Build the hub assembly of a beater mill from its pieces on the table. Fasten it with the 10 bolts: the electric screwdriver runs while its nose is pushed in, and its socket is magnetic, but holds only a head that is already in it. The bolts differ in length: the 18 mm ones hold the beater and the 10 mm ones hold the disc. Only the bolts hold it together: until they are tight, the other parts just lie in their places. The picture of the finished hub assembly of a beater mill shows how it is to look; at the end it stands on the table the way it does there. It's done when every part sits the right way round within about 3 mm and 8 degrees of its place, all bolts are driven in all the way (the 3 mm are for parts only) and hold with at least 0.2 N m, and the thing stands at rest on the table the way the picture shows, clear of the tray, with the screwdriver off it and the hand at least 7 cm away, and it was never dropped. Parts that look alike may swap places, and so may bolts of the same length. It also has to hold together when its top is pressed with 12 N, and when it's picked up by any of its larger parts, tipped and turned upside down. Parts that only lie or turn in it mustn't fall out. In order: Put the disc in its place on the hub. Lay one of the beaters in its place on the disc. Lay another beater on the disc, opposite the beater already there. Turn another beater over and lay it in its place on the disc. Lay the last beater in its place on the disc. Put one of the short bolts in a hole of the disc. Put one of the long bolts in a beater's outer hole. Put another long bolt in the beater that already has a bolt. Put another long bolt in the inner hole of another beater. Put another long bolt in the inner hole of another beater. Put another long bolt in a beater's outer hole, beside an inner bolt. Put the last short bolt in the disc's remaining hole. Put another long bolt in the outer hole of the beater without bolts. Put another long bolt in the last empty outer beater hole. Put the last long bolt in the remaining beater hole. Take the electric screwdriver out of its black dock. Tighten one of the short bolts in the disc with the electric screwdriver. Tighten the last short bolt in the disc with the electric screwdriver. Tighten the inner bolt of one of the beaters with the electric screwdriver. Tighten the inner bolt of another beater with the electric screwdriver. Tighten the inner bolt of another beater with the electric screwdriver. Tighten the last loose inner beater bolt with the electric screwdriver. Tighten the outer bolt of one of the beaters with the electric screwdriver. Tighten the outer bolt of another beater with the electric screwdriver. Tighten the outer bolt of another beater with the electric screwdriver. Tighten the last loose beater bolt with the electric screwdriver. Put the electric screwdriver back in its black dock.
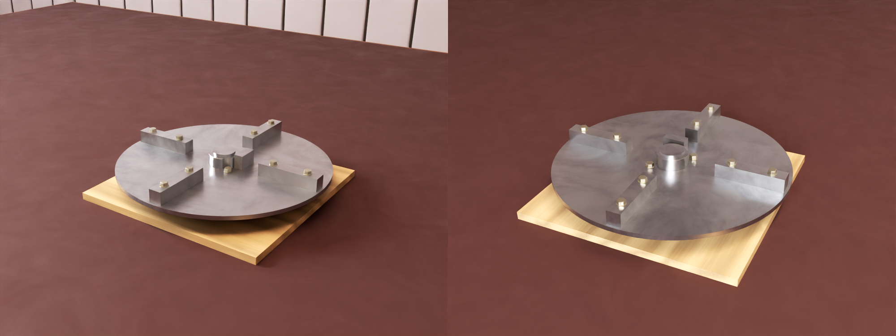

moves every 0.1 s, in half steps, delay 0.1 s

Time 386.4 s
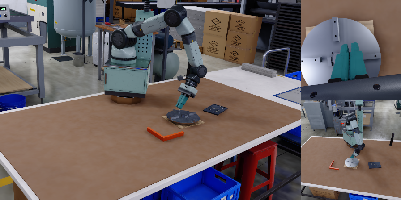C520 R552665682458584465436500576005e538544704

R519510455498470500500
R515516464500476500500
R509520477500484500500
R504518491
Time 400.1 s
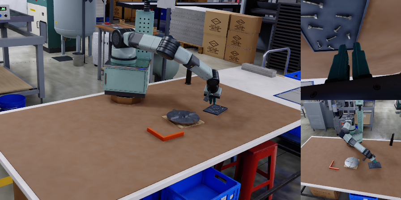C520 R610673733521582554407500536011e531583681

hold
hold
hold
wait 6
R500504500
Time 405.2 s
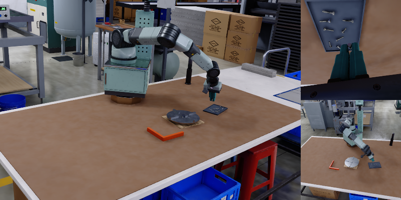C520 R606663723519591537410500544006e530567683

R473458441470514516500
R473474441470514516500
R473486441470514518500
R473494443472514519500
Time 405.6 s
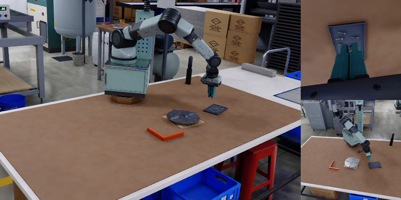C520 R600655711510598515415501553006e530549690

R473498443472514519500
R471500443473512521500
R468500445473512521500
R468500445473514521500
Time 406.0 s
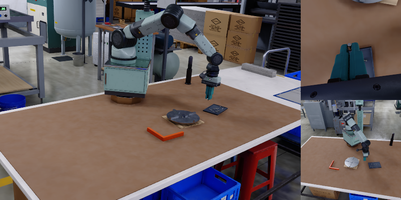C520 R594655698496600494421500561006e533544698

R468500445473514521500
R468502447475514522500
R466502446475514523500
R466502446474514525500
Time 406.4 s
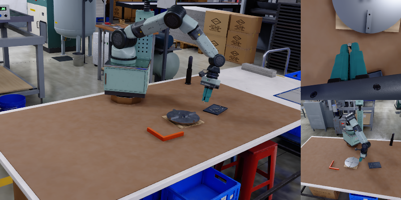C520 R587655686479595477428501569006e537545703

R466504448477512524500
R466508448477512524500
R464516448478514526500
R463528450478514526500
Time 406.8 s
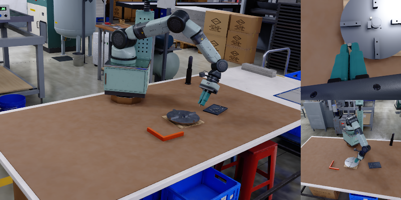C520 R580656675460584464435501576006e542551706

R464540454481512525500
R469544461483510521500
R475546471486508518500
R486538481492504511500
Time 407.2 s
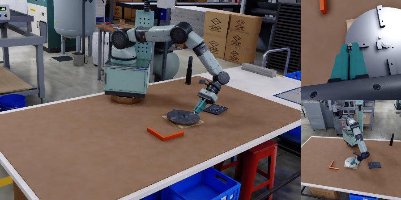C520 R573664665443570458442501581006e548566706

R492524490497502505500
R497510495
hold
hold
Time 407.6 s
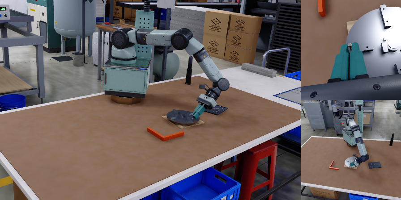C520 R571669663439567457443501582006e550574706

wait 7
R500502500
hold
R500504500
R500504500
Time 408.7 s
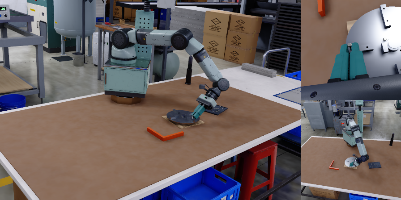C520 R571669663439567457443501582006e550574706

R500504500
R500504498
hold
R500502500
